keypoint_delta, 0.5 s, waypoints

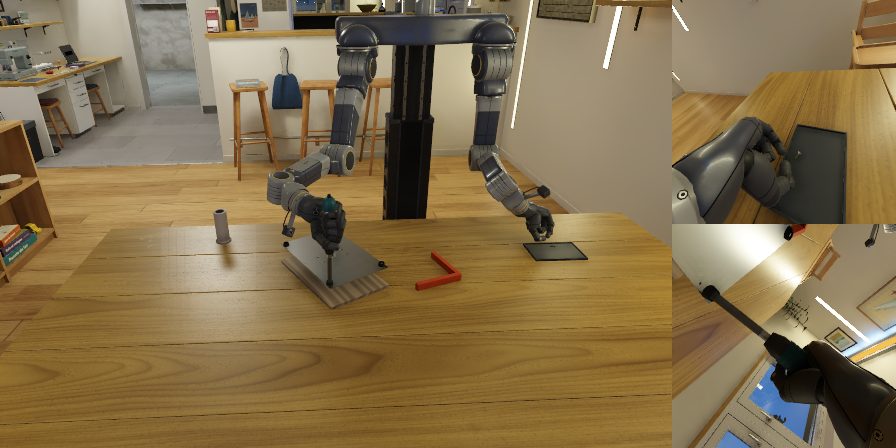R -21 471 862, 6 9 -99, 99 14 8, 0, tips 35 64 103, 20 38 68, 5 37 68, -9 33 63, -22 32 60. L 611 659 1202, 30 91 -29, -76 4 -65, 2, tips 18 -35 106, 18 -59 108, 7 -44 74, -10 -40 66, -21 -39 59. Base. Camera 677, -1 44 90, 100 2 0

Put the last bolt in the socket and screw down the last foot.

R500497499501501499501501499t500501499i501506489m500506489r500510491l499510489 L500500500503500502496500497t500500499i500500500m500500500r500500499l500500500 B500500500
